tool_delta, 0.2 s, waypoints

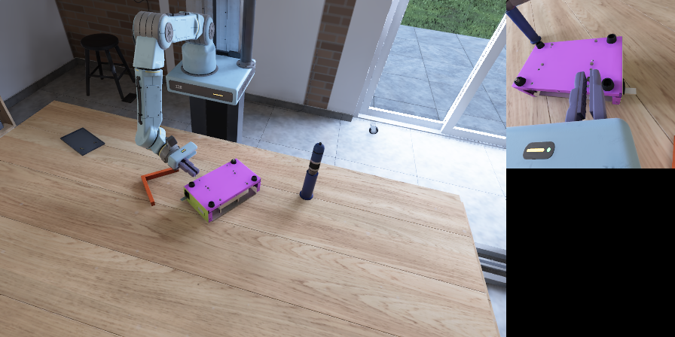R -139 720 731, 79 24 -56, -58 0 -81, 6. Base. Camera 825, 5 69 73, 100 -7 0

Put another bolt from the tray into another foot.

R500506501500500500494 B500500500
